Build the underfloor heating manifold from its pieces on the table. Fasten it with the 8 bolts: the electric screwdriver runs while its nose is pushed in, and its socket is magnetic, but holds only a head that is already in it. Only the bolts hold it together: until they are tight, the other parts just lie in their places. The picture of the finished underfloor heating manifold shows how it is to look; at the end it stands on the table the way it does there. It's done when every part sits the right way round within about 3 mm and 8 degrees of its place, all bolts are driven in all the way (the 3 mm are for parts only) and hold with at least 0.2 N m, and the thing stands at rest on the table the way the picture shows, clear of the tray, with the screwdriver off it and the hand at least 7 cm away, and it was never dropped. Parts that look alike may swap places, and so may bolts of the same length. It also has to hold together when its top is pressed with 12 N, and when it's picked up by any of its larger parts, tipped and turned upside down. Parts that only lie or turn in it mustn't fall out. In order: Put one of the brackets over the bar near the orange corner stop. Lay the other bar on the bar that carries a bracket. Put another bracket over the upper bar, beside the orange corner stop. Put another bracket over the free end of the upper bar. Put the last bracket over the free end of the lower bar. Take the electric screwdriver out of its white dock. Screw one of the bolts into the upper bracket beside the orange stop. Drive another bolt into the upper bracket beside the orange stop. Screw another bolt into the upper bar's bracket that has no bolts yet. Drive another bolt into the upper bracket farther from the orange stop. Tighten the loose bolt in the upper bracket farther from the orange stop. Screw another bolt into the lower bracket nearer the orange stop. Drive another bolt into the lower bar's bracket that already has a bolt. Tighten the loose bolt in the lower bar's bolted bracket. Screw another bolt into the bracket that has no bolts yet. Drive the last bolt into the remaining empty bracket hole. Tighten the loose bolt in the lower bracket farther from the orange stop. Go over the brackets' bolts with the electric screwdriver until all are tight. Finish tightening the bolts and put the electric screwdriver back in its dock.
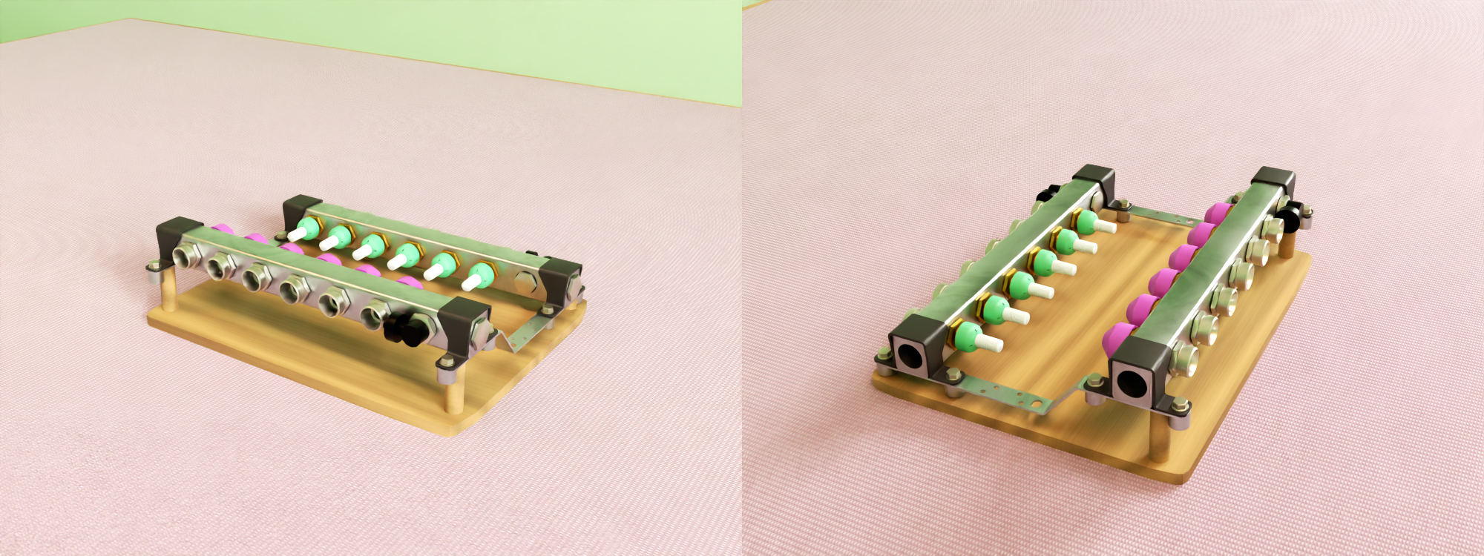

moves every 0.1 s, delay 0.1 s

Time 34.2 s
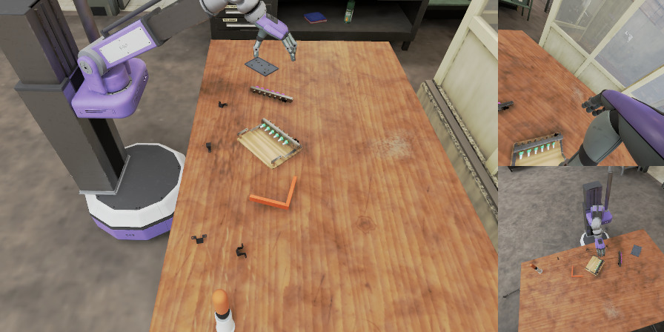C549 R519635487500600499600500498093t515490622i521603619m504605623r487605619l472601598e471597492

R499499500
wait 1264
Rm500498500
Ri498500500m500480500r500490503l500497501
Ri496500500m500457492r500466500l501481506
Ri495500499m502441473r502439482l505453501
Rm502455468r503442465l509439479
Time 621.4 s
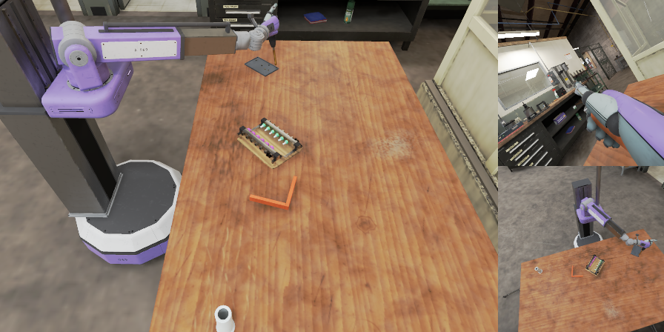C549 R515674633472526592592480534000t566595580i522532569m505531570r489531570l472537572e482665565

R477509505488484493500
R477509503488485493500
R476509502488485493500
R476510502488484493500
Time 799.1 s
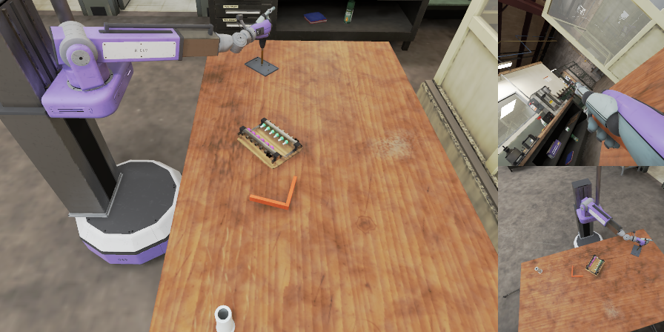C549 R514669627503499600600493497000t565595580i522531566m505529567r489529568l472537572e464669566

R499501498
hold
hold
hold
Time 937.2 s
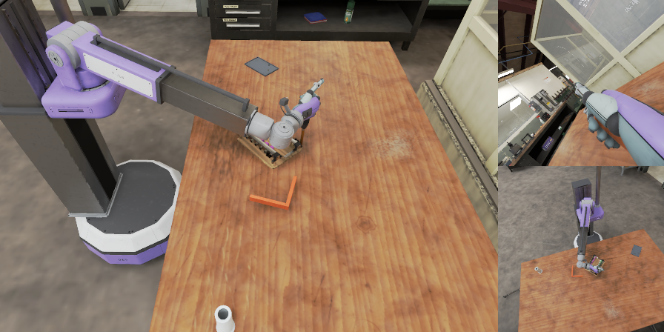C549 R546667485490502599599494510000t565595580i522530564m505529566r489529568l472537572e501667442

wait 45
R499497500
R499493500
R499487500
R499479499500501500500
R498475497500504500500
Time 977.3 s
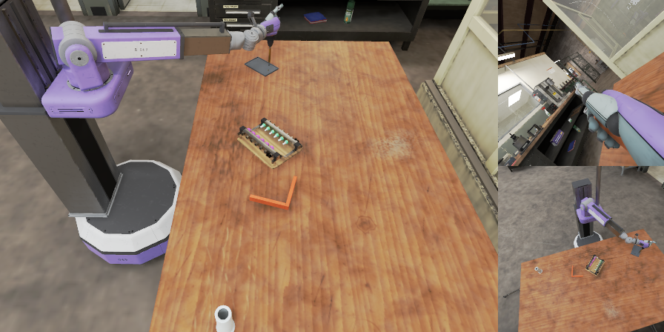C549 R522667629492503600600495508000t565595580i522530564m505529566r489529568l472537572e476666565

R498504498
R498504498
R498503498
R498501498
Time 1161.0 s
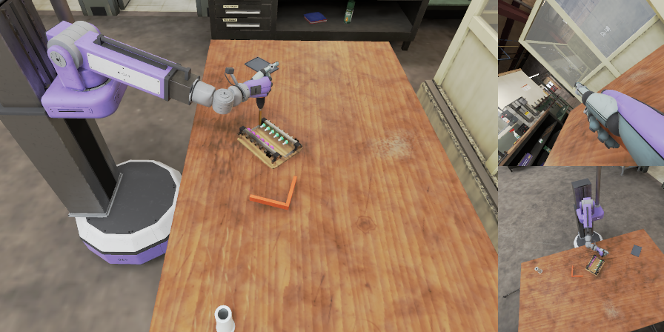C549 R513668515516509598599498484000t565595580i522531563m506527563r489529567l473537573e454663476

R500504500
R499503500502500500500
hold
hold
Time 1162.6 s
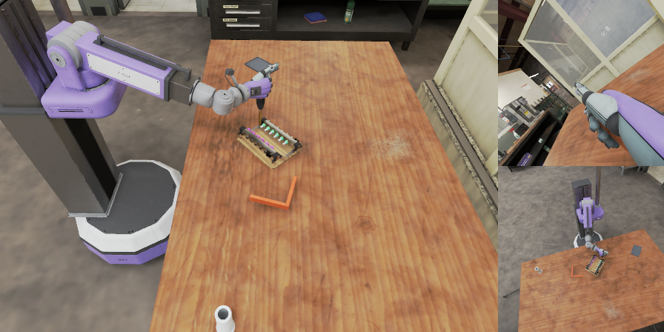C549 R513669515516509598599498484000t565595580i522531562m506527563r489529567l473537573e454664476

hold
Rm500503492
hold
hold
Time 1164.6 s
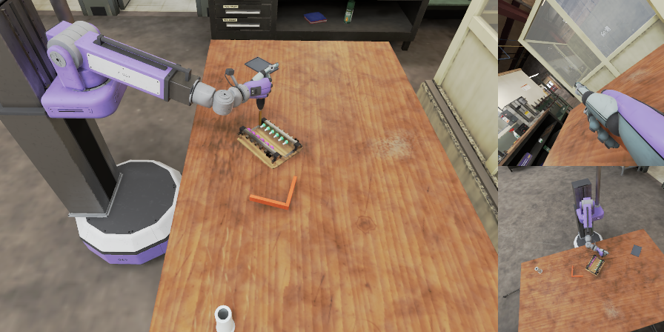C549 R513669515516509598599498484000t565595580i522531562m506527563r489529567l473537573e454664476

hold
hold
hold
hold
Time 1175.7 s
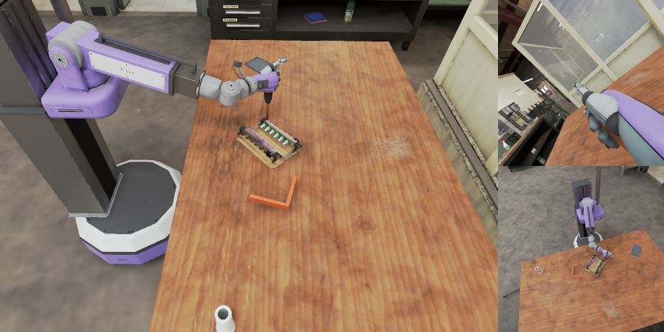C549 R521668521524509597597498476000t565595580i522531563m506527563r489529567l472537573e458662483

R499501500
R499502499
R499503499500500500500
R499504499
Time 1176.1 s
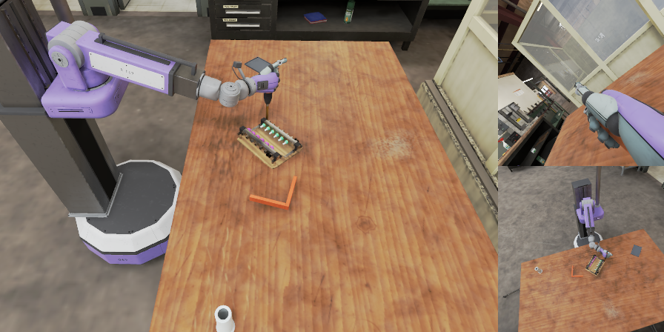C549 R521668521524509597597498476000t565595580i522531563m506527563r489529567l473537573e458663483

R499504500501500500500
R499504499
hold
hold
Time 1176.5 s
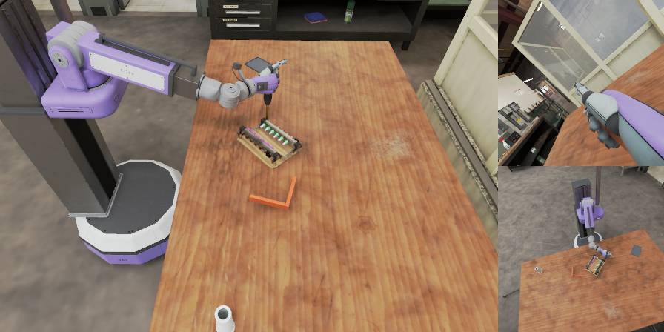C549 R521669521523509597597497477000t565595580i522531562m506527563r489529567l473537573e458664483

hold
hold
hold
hold
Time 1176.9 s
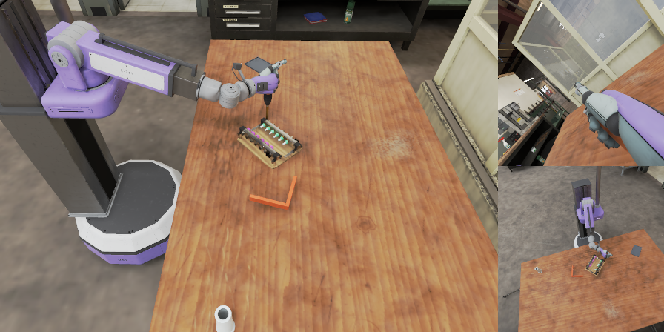C549 R521669521524509597597497476000t565595580i522531562m506527563r489529567l473537573e458664483

hold
hold
hold
hold
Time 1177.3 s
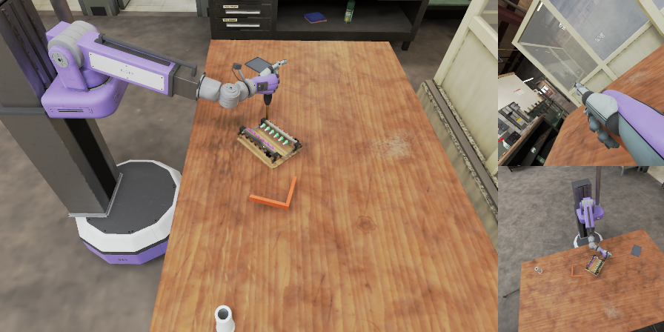C549 R521669521524509597597497476000t565595580i522531562m506527563r489529567l473537573e458664483

hold
hold
hold
hold
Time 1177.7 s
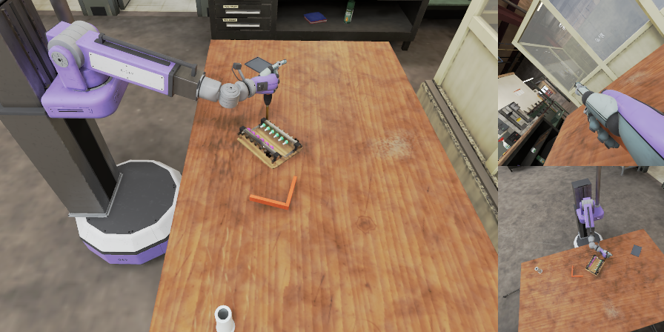C549 R521669521524509597597497476000t565595580i522531562m506527563r489529567l473537573e458664483

hold
hold
hold
hold
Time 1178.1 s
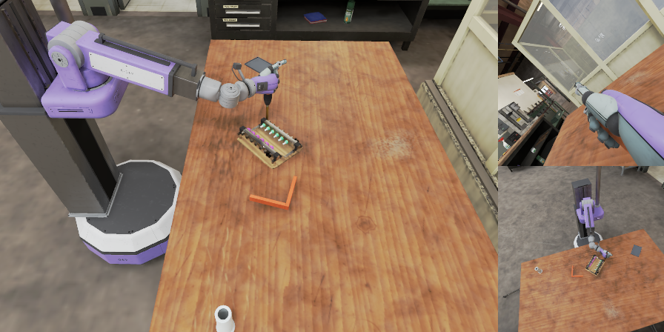C549 R521669521524509597597497476000t565595580i522531562m506527563r489529567l473537573e458664483

hold
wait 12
R500501500
R499499500500499500500
R499498500499498501500
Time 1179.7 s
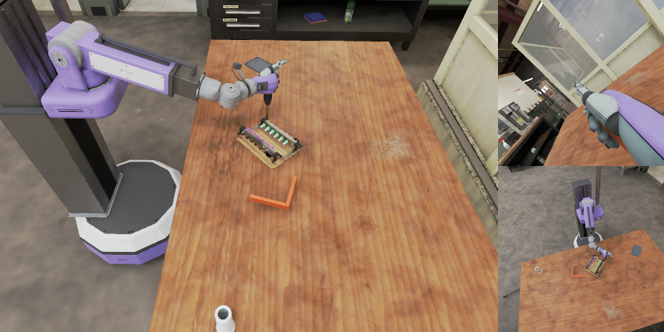C549 R521669521523510597597497477000t565595580i522531562m506527563r489529567l473537573e458663483

R499497499500498501500
R499496499500498500500
hold
R499495500
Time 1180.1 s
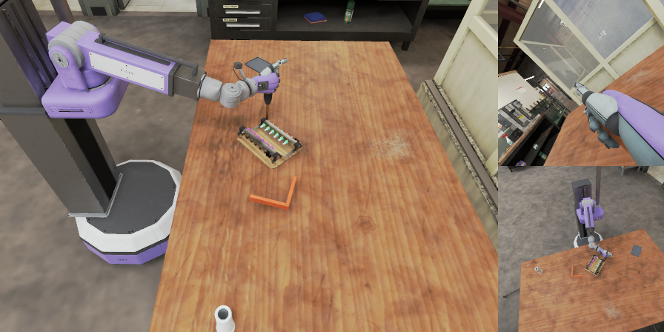C549 R521668521521509597598498479000t565595580i522531562m506527563r489529567l472537573e459663482

R499496500
R499497500
hold
R499498499
hold
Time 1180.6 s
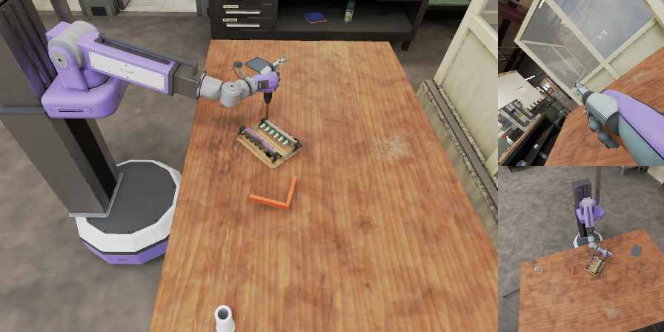C549 R521667521521510597598498479000t565595580i522531562m506527563r489529567l472537573e459662483

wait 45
R499495500
R499490500
R496483498500498500500
R491477494500496500500
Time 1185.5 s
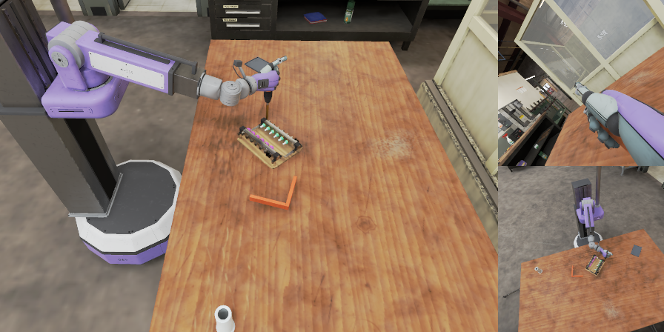C549 R521665521520510597598498480000t565595580i522531562m506527563r489529567l472537573e459659482

R479479484500492500500
R465485475499488500500
R458491469499485500500
R457493470500483500500
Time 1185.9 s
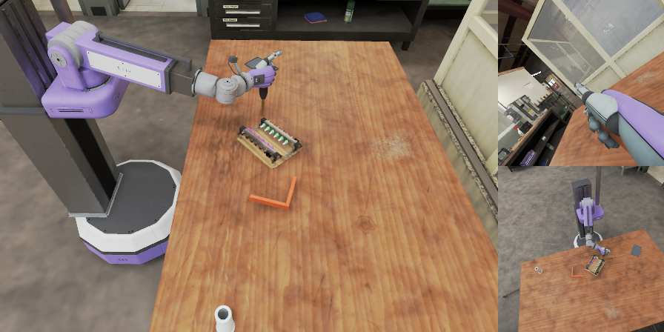C549 R510658514509510599600498492000t565595580i522531563m506527563r489529567l472537573e454654472

R462498473500484500500
R471504479500488500500
R482508487499492500500
R492510494
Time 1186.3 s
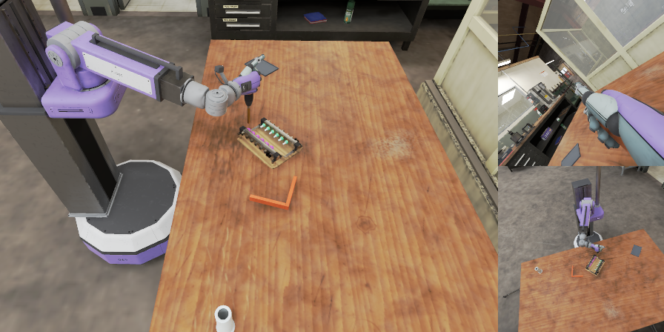C549 R496659504491509599600498509000t565595580i522531562m506527563r489529567l472537573e451655461

R498507498
R500503500
hold
hold
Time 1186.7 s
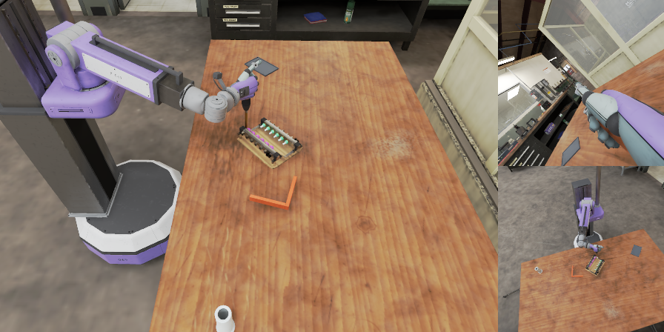C549 R495661503488510599599498512000t565595580i522531563m506527563r489529567l472537573e451657460

hold
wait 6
R499499500500500499500
hold
hold
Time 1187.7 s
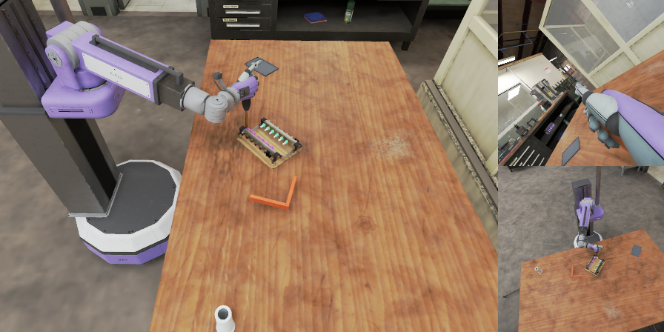C549 R495661503488509599599498512000t565595580i522531563m506527563r489529567l472537573e451657460

R499498499499500500500
hold
R499499500
hold
hold
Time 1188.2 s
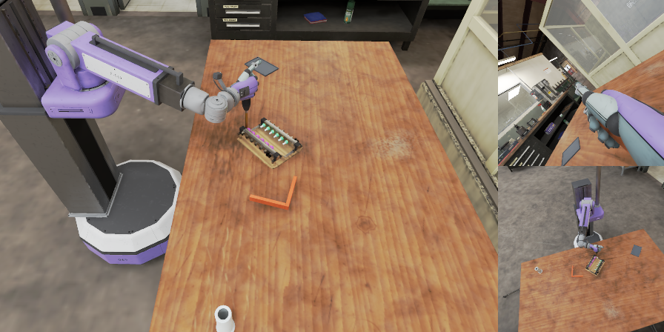C549 R495661503488509599599498512000t565595580i522531563m506527563r489529567l472537573e451657460

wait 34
R499501499
R498503499
R498503499
R498502499
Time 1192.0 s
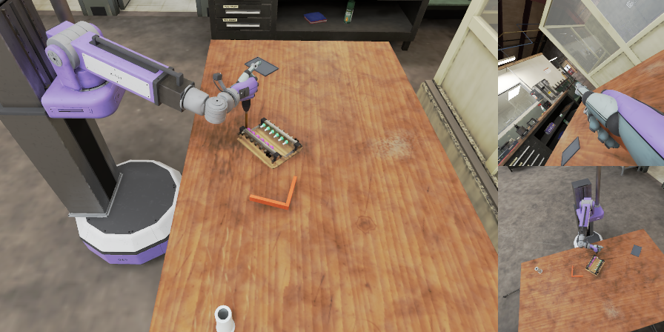C549 R495663503488509599599498512000t565595580i522531562m506527563r489529567l472537573e451658460

R499501500
R499502500
R500503500500500500500
R500504499501500500500
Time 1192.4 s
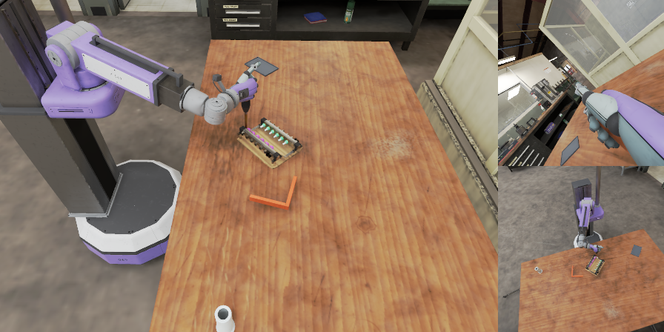C549 R495663503488510599599498512000t565595580i522531562m506527563r489529567l473537573e451658460

R500504499502500500500
R500504500
hold
hold
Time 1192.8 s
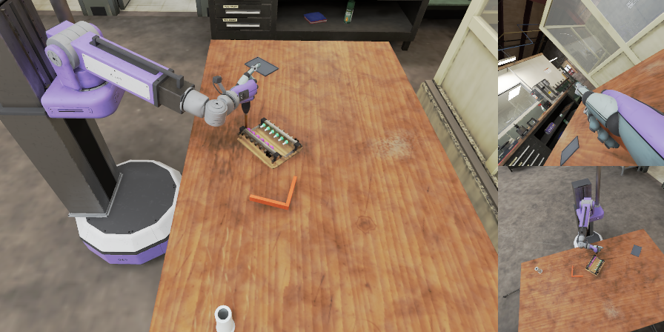C549 R495664503488509599599497512000t565595580i522531562m506527563r489529567l473537573e451660460

hold
R499502500
hold
hold
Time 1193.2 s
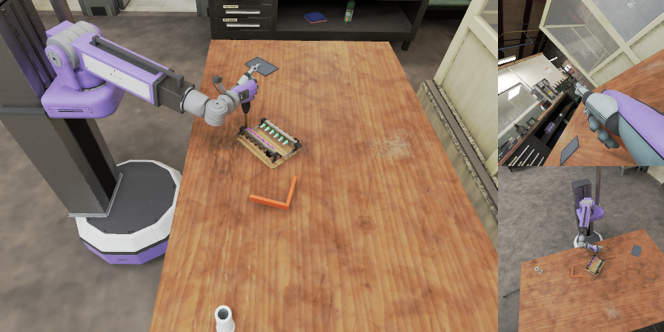C549 R495664503488510599599497512000t565595580i522531562m506527563r489529567l473537573e451659460

hold
hold
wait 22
R500501500
R499499500500499501500
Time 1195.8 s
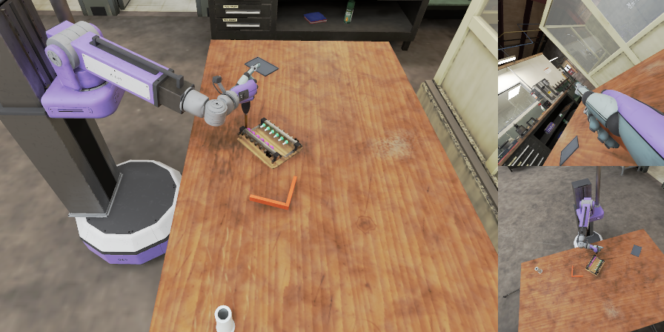C549 R495664503488510599599497512000t565595580i522531562m506527563r489529567l473537573e451659460

R498497500500498501500
R498497499500497500500l500499496
R499497499
R499496499
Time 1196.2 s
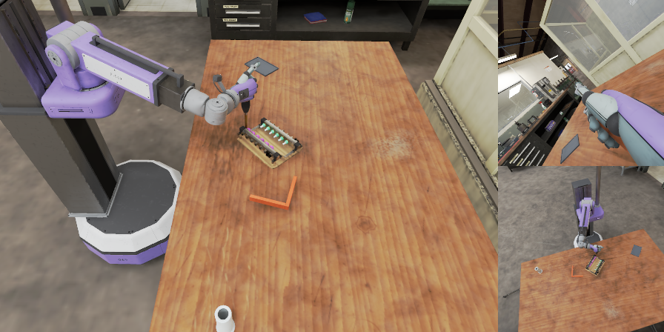C549 R494664503485510598599497515000t565595580i522531562m506527563r489529567l473537573e452659460

R499495500
R499495500
hold
hold
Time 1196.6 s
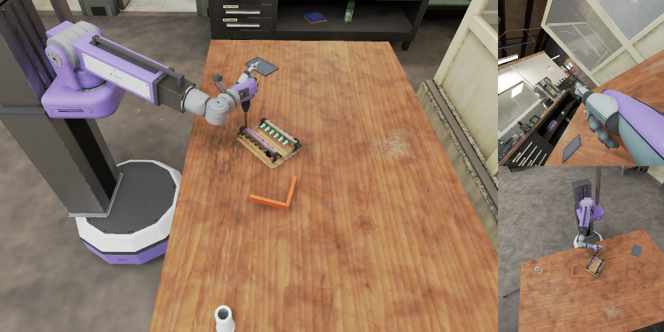C549 R494662503485510598599498515000t565595580i522531562m506527563r489529567l473537573e452658460

hold
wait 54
R499495499
R499491499
R501483498
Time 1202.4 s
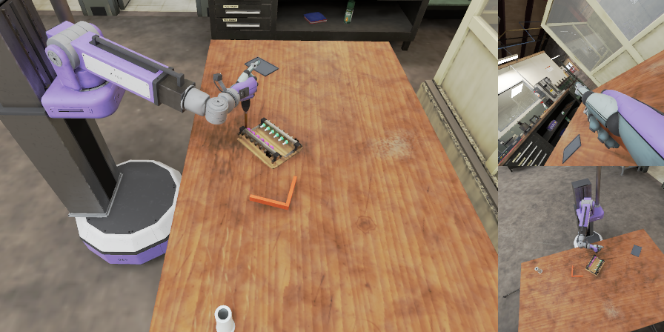C549 R494661503485510598599498515000t565595580i522531562m506527563r489529567l473537573e452656459

R503477495500499500500
R512477485
R523484474500499500500
R531491465
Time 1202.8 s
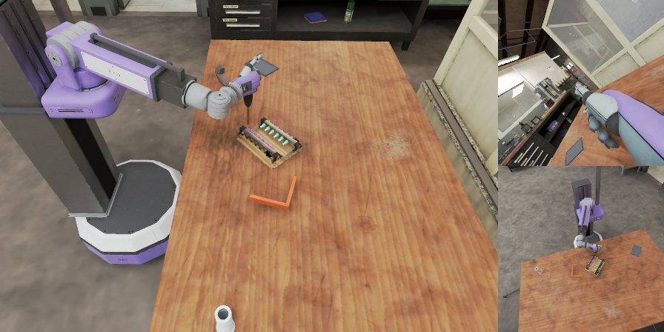C549 R499653498484510598599498516000t565595580i522531562m506527563r489529567l473537573e458650454

R534496460500499500500
R534500459
R534502460499499500500
R532504462499499500500
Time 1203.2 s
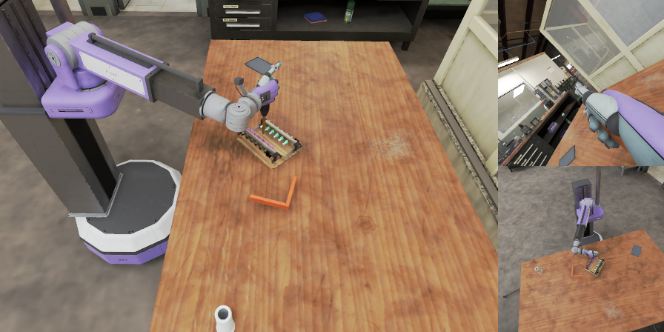C549 R515653479482509598598498518000t565595580i522531562m506527563r489529567l473537573e473651439

R530506464
R524509470500499499500
R516512478
R509513489499500500500
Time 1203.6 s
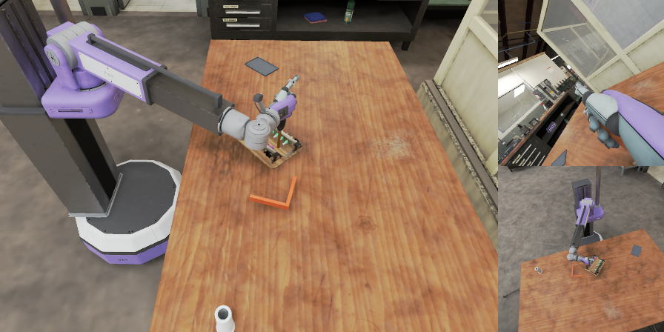C549 R524657468480509598598497520000t565595580i522531562m506527563r489529567l473537573e485655426

R503511496
R500506500
hold
hold
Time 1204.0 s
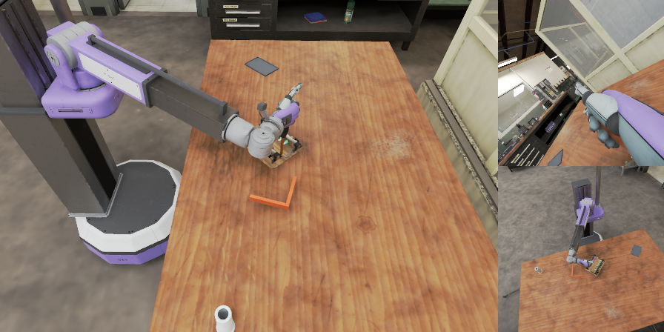C549 R525661467481509598598498519000t565595580i522531562m506527563r489529567l473537573e486657425

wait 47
R498500501
R498503501
R499503500
R499502500
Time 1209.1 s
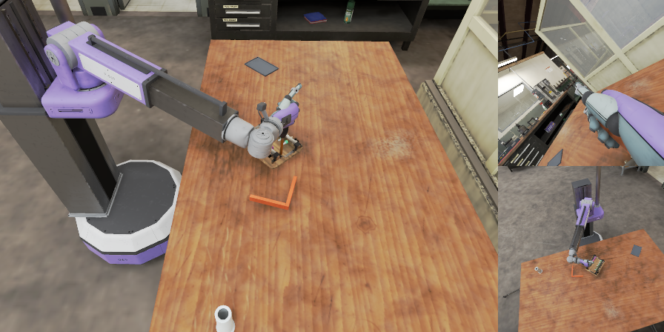C549 R525662468481509598598498519000t565595580i522531562m506527563r489529567l473537573e486658426

R499502500
R499502500
R499502500500500500500
R499503500501500500500
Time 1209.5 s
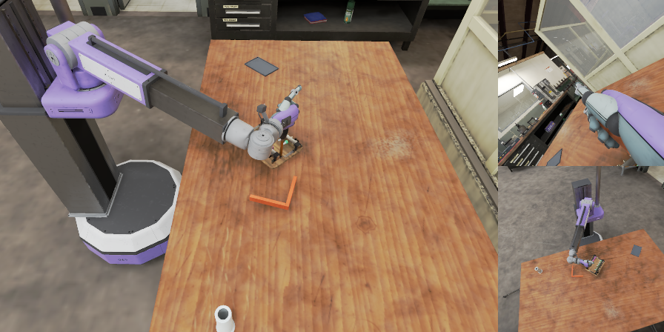C549 R525663468481510598598498519000t565595580i522531562m506527563r489529567l473537573e486659425

R499504500
R499503501501500500500
R499502501
R499501500
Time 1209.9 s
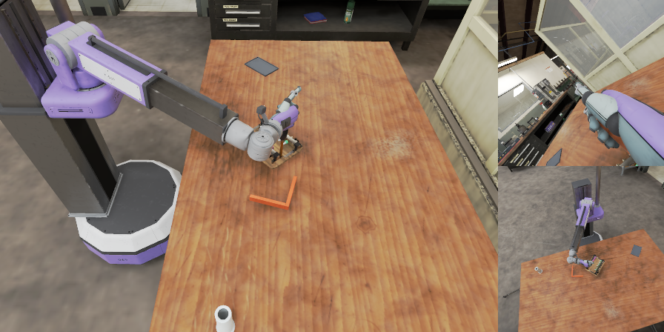C549 R525664468481509598598498519000t565595580i522531563m506527563r489529567l473537573e486660426

R499501500
hold
hold
hold
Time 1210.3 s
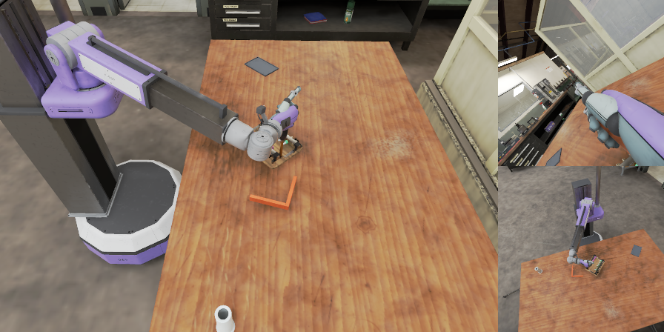C549 R525664468481509598598498519000t565595580i522531563m506527563r489529567l473537573e486660426

R499502500
hold
R500502500
R500502500
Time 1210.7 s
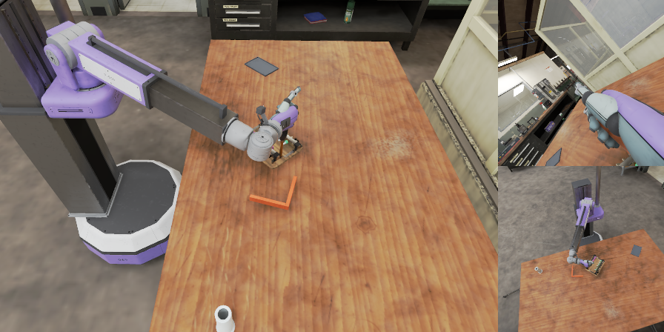C549 R525664468481510598598497519000t565595580i522531563m506527563r489529567l473537573e486661426

hold
hold
hold
hold
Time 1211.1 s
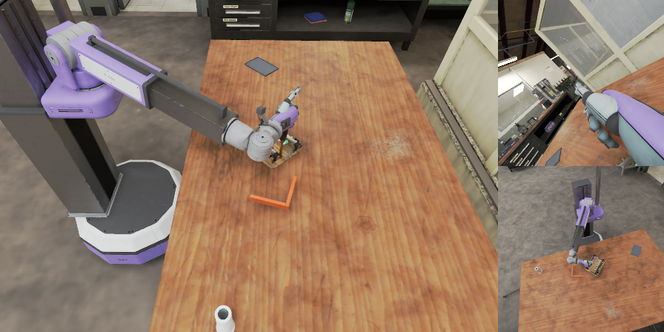C549 R525664468481510598598497520000t565595580i522531562m506527563r489529567l473537573e486661426

hold
hold
hold
hold
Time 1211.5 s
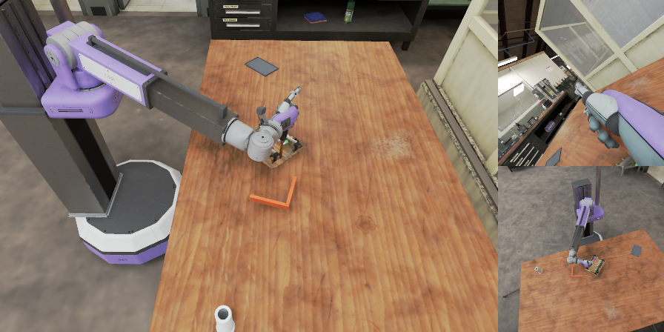C549 R525664468481510598598498520000t565595580i522531562m506527563r489529567l473537573e486661425

hold
hold
hold
hold
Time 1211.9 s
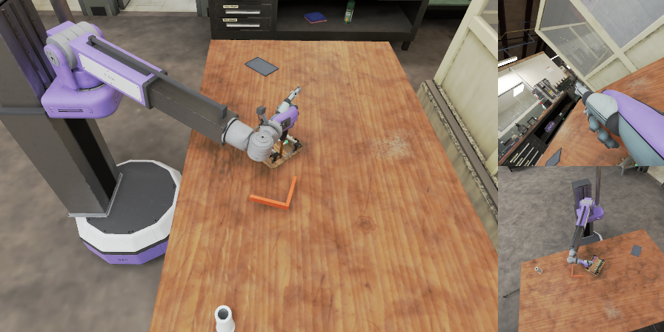C549 R525664468481510598598498519000t565595580i522531562m506527563r489529567l473537573e486661426

hold
hold
hold
hold
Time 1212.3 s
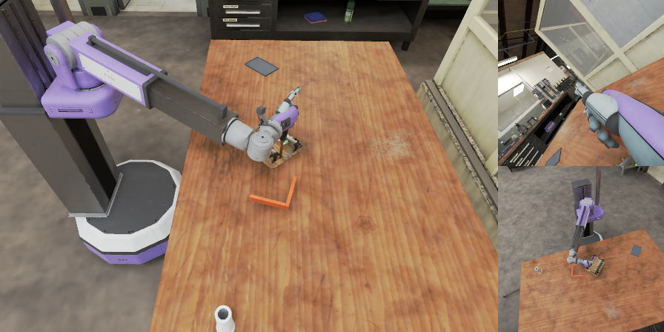C549 R525664468481510598598498519000t565595580i522531562m506527563r489529567l473537573e486661426

hold
hold
hold
hold
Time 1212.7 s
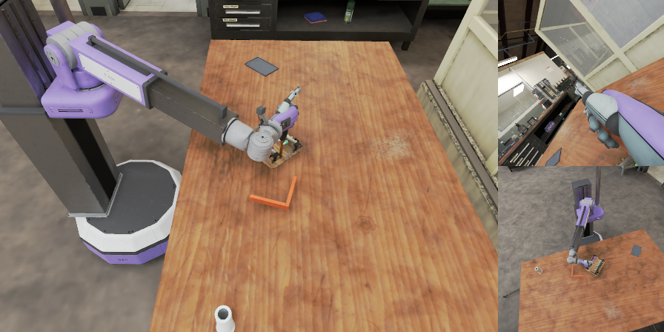C549 R525664468481510598598498519000t565595580i522531562m506527563r489529567l473537573e486661426

hold
hold
hold
hold
